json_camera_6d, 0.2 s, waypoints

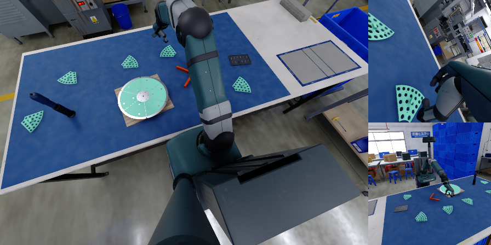R -138 -535 792, 18 21 96, -62 -73 28, 20, tips 16 21 107, 17 68 106, 6 44 73. Base. Camera 676, 0 -36 -93
{"arm": {"position": [-0.138, -0.535, 0.792], "rotation": [-0.763, 0.647, -0.001, -0.621, -0.732, 0.280], "gripper": 0.020, "thumb": [0.016, 0.021, 0.107], "index": [0.017, 0.068, 0.106], "middle": [0.006, 0.044, 0.073]}, "base": [0.000, 0.000, 0.000]}

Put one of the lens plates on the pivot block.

{"arm": {"position": [-0.123, -0.550, 0.838], "rotation": [-0.722, 0.690, 0.053, -0.655, -0.706, 0.270], "gripper": 0.000, "thumb": [0.018, 0.035, 0.102], "index": [0.019, 0.055, 0.102], "middle": [0.006, 0.044, 0.070]}, "base": [0.000, 0.000, 0.000]}
